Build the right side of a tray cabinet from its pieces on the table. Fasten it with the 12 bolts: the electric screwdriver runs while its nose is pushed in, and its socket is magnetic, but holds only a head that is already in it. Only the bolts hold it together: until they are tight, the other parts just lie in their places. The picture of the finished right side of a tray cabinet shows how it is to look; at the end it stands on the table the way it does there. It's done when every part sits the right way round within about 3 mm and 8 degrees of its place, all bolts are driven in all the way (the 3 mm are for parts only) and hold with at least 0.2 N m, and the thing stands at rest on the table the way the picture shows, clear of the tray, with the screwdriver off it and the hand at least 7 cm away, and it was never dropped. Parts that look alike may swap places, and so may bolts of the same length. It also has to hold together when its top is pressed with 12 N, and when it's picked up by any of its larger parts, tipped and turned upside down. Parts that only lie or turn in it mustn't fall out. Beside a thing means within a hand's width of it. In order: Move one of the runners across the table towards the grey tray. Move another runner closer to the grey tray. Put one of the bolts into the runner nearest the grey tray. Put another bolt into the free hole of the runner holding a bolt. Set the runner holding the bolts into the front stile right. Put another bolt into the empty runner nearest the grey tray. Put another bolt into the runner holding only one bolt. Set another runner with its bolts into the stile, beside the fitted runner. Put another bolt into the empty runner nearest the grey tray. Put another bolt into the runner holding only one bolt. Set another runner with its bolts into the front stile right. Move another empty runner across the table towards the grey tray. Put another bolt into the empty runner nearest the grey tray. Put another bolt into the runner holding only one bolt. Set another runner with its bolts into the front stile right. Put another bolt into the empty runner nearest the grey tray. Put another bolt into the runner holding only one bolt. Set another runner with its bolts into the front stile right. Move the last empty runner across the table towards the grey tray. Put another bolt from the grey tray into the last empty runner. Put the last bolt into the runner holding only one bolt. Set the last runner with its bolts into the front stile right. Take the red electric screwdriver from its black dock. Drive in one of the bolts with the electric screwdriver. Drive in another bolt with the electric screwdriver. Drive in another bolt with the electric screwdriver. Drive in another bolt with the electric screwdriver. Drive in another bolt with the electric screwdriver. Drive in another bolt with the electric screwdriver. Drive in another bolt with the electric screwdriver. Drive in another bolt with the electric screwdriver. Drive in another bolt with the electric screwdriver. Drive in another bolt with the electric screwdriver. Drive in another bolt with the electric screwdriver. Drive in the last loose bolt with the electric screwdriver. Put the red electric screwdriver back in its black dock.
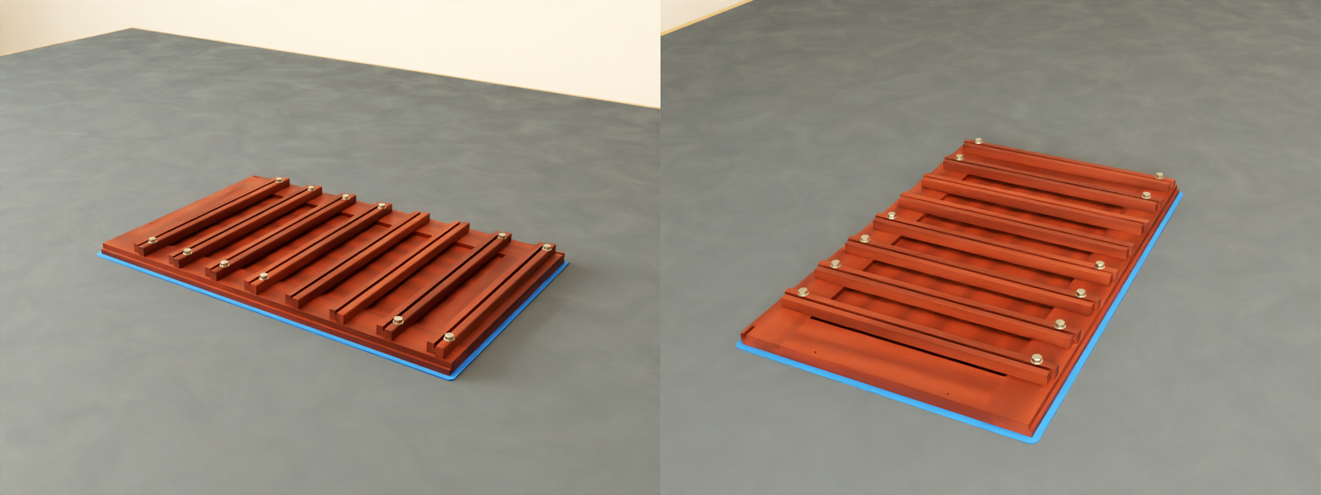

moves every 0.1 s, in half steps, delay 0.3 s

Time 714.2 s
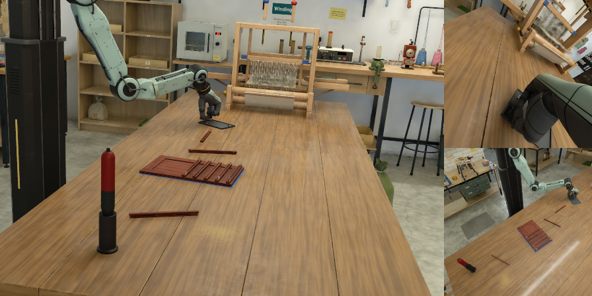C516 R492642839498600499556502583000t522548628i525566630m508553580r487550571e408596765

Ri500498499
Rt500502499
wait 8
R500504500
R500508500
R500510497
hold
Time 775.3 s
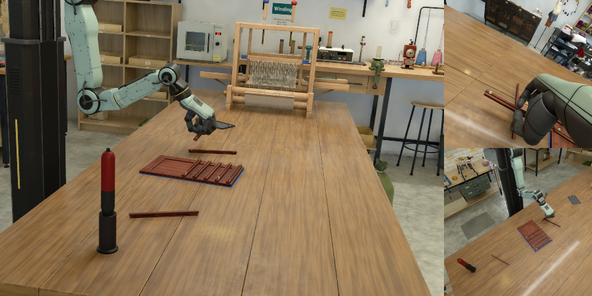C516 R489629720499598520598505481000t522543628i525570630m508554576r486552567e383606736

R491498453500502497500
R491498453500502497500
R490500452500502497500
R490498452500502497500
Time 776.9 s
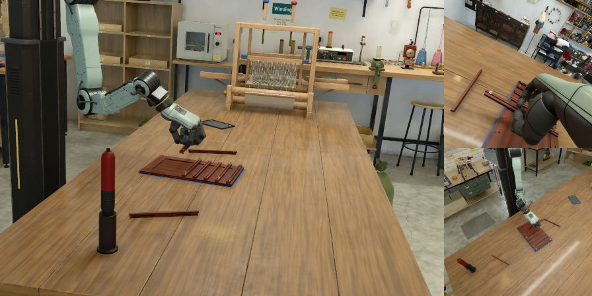C516 R480629677511597520597493477000t522543628i525570630m508554576r486552567e385604726

R488522462
R490528466497502497500
R492534474
R495534489499500499500
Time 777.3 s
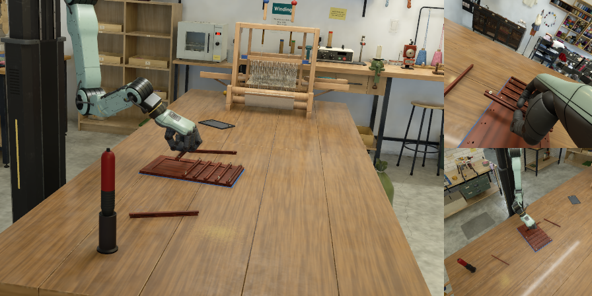C516 R478632669515597519597490476000t522543628i525570630m508554576r486552567e385604724

R497526497
hold
R500502500
hold
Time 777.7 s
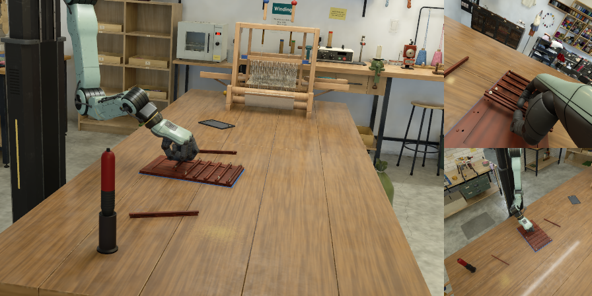C516 R476640664516597518596488476000t522543628i525570630m508554576r486552567e384604724

hold
R500500500
hold
hold
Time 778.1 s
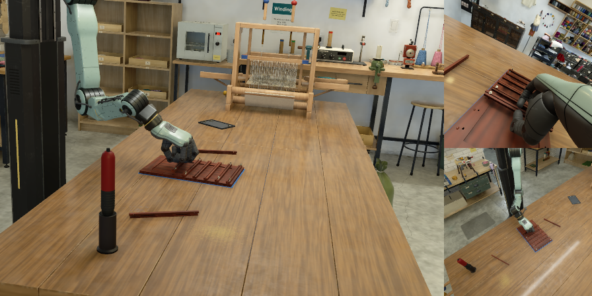C516 R476640664517597517596488476000t522543628i525570630m508554576r486552567e384604724

hold
hold
hold
hold
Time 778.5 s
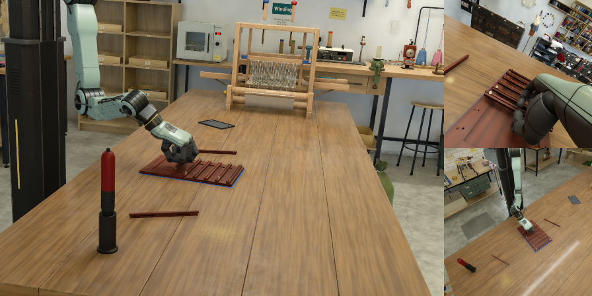C516 R476640664517597517596488476000t522543628i525570630m508554576r486552567e384604724

hold
hold
hold
hold
hold
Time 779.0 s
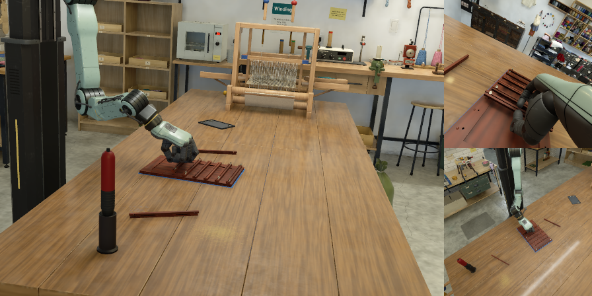C516 R476640664517597517596488476000t522543628i525570630m508554576r486552567e384604724

hold
hold
hold
hold
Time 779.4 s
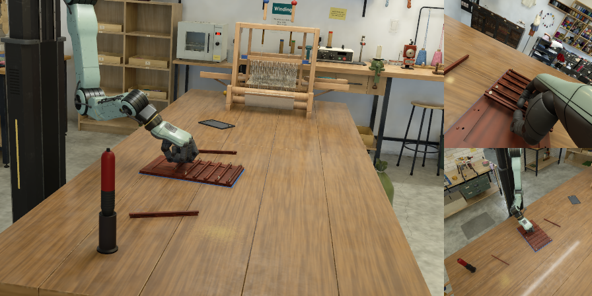C516 R476640664517597517596488476000t522543628i525570630m508554576r486552567e384604724

hold
hold
R500502500500502500500
R499504501497502500500
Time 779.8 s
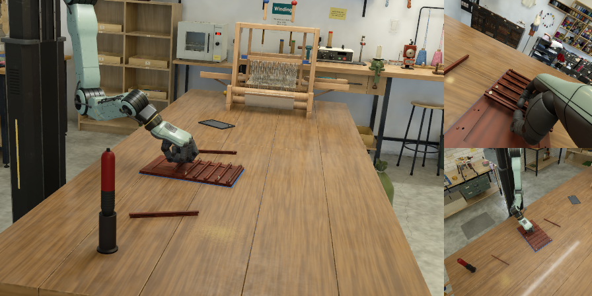C516 R476640664517597517596488476000t522543628i525570630m508554576r486552567e384604724

R499506501496502501500
hold
hold
hold
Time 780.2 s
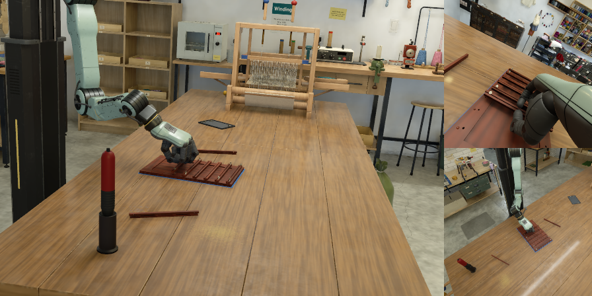C516 R476641664516597516596488475000t522543628i525570630m508554576r486552567e383604725

hold
hold
hold
hold
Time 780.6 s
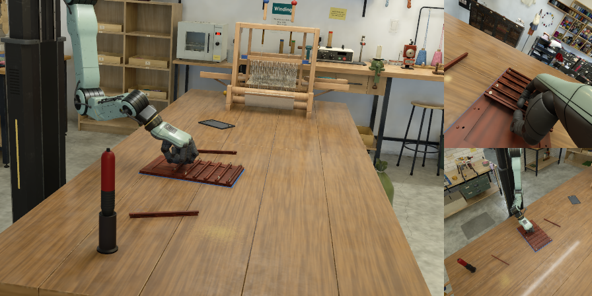C516 R476641664516597515596488475000t522543628i525570630m508554576r486552567e383604725

hold
hold
hold
hold
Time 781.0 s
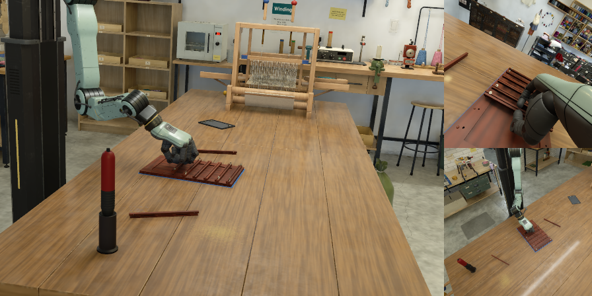C516 R476641664516597515596488475000t522543628i525570630m508554576r486552567e383604725

hold
hold
hold
hold
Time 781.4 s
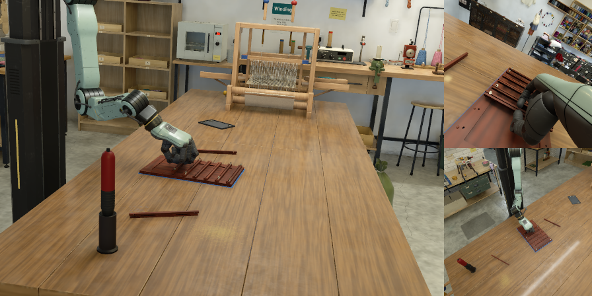C516 R476641664516597515596488475000t522543628i525570630m508554576r486552567e383604725

hold
hold
R501504501
R501510501
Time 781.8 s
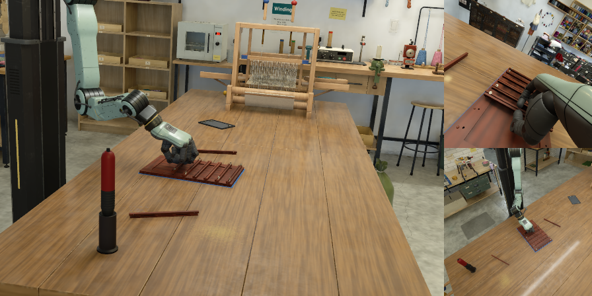C516 R476641664516597515596488475000t522543628i525570630m508554576r486552567e383604725

R500512500
R499508501
hold
R500500500t501506498i501494497
